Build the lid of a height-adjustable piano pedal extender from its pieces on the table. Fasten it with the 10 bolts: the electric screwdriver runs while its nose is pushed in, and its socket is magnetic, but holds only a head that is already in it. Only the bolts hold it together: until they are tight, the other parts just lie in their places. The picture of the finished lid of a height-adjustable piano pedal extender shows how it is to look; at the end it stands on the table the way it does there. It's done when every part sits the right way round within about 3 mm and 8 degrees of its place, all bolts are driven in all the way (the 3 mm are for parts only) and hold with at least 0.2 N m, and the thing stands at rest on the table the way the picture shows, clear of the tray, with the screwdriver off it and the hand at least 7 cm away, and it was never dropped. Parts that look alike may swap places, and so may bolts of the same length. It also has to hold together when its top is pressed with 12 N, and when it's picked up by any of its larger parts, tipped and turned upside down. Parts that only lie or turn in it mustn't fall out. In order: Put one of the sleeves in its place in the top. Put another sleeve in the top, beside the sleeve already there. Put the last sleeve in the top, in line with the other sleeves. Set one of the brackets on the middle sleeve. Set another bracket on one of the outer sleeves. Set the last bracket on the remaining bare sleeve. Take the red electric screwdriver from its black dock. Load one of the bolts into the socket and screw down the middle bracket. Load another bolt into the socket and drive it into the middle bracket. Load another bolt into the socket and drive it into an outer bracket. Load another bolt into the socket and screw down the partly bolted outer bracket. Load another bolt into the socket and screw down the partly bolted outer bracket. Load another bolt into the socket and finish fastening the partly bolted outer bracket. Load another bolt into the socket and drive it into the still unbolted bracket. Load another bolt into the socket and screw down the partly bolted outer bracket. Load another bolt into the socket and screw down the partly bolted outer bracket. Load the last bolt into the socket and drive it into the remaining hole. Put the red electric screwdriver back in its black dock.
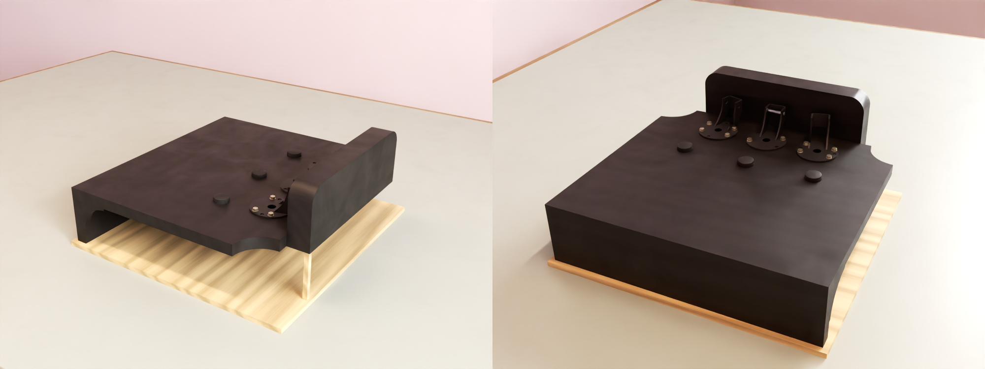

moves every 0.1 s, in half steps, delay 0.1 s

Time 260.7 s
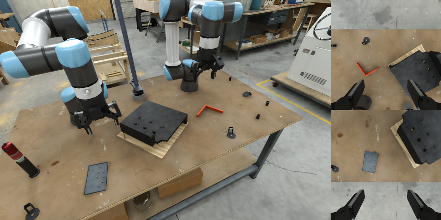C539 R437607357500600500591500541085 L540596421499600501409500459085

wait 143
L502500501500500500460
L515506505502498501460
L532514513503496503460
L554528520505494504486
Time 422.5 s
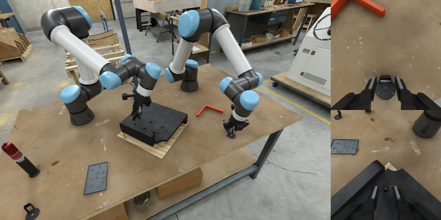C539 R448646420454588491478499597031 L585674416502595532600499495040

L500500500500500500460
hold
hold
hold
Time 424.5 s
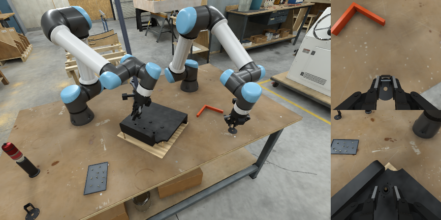C539 R448646420454588491478499597031 L585663416502595531600499495023

L500494500
hold
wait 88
R500488500 L496498499500504500500
R498472499 L490494499499510502500
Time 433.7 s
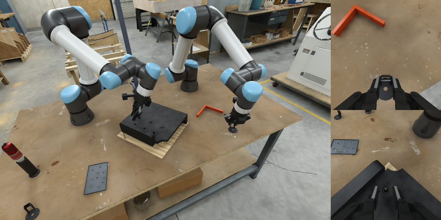C539 R448645420454588491478499597031 L585662416502595532600499495023

R497466489496510499500 L477490499496520505500
R495472475494524500500 L463488496496528507500
R494482467492532499500 L458486494496534507500
R492488461490534499509 L459486497496536507500
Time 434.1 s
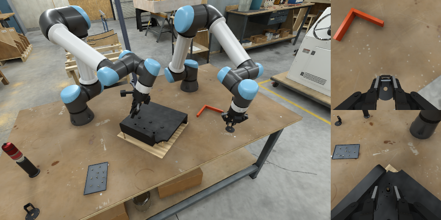C539 R447639416453588493489502599031 L579660416504596529597503478023

R490490459488536498500 L456484498493536508500
R492492460488536498500 L454486500495536509500
R492494460490536499500 L453484497496538507500
R490494459489536501500 L453484497496536507500
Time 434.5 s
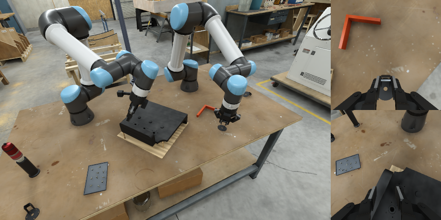C539 R445637408454589498516511598040 L570657415506597524587507451023

R490492459489538501500 L453482497493536508500
R492492461490536499500 L454482498493536508500
R492492460488536498500 L454482498496536507500
R488492458487536500500 L456482498496538505500
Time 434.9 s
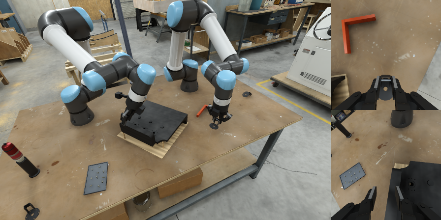C539 R443635399454589504543518589040 L559653415506598517570508429023

R486494460489536501500 L454484498496538505500
R484494459489536501500 L454484498496536507500
R484496459489536501500 L454486498496536507500
R483496461489536501500 L454488498494538504500
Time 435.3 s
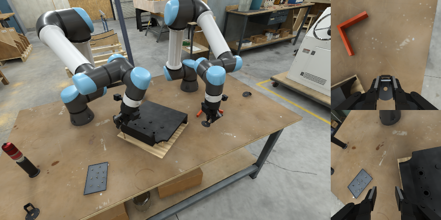C539 R440634390456589509565525572040 L550650414506599513547509412023

R483498463489536501500 L453490497494538504500
R480498460487536502500 L453488495494538504500
R478500459487536502500 L454488493494538504500
R480500460489534501500 L455492496495536503500
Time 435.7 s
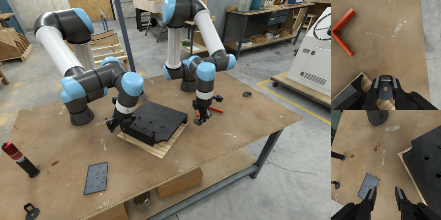C539 R436633381458590513582531549040 L539647413506600507519505402023

R480500460489534501500 L455494496495536503500
R480502460489536503500 L457494496495538503500
R479502462489536503500 L458492499495538503500
R477502461489536503500 L458492499495536503500
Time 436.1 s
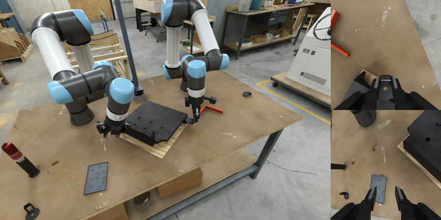C539 R432634372461591517591535522040 L530646413505600502491502400023

R475502462489536503500 L457492496495536503500
R475504462489536503500 L457492496495538503500
R475504460489536503500 L457490496495538503500
R475504460491536503500 L456492498495538503500
